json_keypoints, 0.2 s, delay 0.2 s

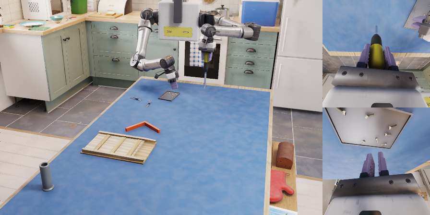R 487 53 67, -1 30 -95, -99 -14 -3, 13. L 480 250 269, 0 -1 -100, -23 -97 1, 32. Base. Camera 2604 424 877, -89 -19 -41, -21 98 0
{"right": {"points": [488.5, 17.3, 181.1, 503.7, 55.6, 67.2, 470.8, 50.8, 66.1]}, "left": {"points": [480.4, 250.7, 388.9, 474.1, 224.6, 269.1, 486.3, 275.4, 268.7]}, "base": [0.0, 0.0, 0.000]}

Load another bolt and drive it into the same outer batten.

{"right": {"points": [487.6, 24.7, 182.3, 501.5, 58.5, 66.8, 468.4, 55.9, 66.8]}, "left": {"points": [480.8, 250.8, 389.9, 478.0, 240.1, 270.0, 482.7, 259.5, 269.8]}}
